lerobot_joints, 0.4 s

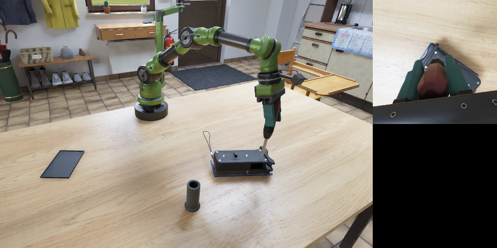R joints 21 47 -16 45 -11 86 147, 549 -287 220, 27 -13 -95, -42 -91 0, 34. Camera 453 -982 584, -22 83 -52, 96 28 3
{"j1.pos": 21.3, "j2.pos": 47.4, "j3.pos": -16.4, "j4.pos": 44.8, "j5.pos": -10.5, "j6.pos": 85.5, "j7.pos": 147.0, "grip.pos": 36}

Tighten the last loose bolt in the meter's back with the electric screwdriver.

{"j1.pos": 21.1, "j2.pos": 48.3, "j3.pos": -16.5, "j4.pos": 43.0, "j5.pos": -10.7, "j6.pos": 86.3, "j7.pos": 147.3, "grip.pos": 0}
